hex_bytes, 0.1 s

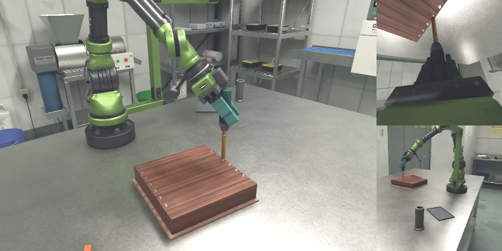R 104 253 614, 61 78 -13, 20 0 98, 33. Camera 432, -1 41 91, 100 2 0

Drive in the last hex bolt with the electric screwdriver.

800800800800800800FF4
